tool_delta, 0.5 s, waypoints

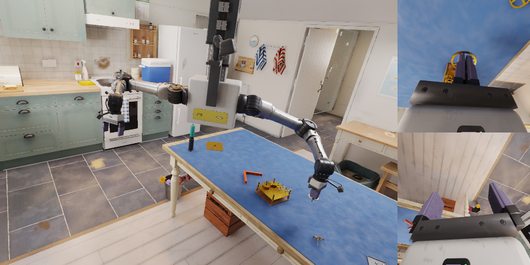R -426 543 1190, -7 98 -16, -93 0 38, 94. L 692 727 1011, 0 100 0, -79 0 -61, 2. Base. Camera 884, 4 39 92, 100 -10 0

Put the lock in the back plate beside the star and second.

L500500500500500500498 B472467522
